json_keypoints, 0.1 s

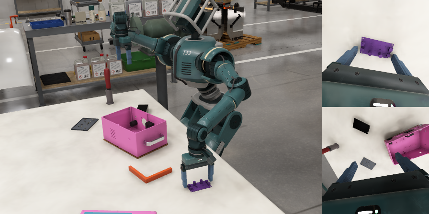R 406 -93 357, -1 0 -100, 0 100 0, 110. L 451 597 20, 0 0 -100, 98 -20 0, 98. Base. Camera 1170 1598 833, -46 -81 -38, -86 51 -5
{"right": {"points": [406.5, -92.6, 476.7, 405.6, -157.7, 356.7, 405.9, -27.7, 356.7]}, "left": {"points": [451.6, 596.8, 139.7, 509.2, 585.0, 19.6, 393.6, 608.6, 19.8]}, "base": [0.0, 0.0, 0.000]}

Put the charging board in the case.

{"right": {"points": [406.6, -92.7, 476.5, 405.7, -157.8, 356.5, 406.0, -27.8, 356.4]}, "left": {"points": [451.5, 596.9, 137.7, 509.2, 585.2, 17.6, 393.6, 608.7, 17.8]}, "base": [-0.2, 0.1, 0.000]}
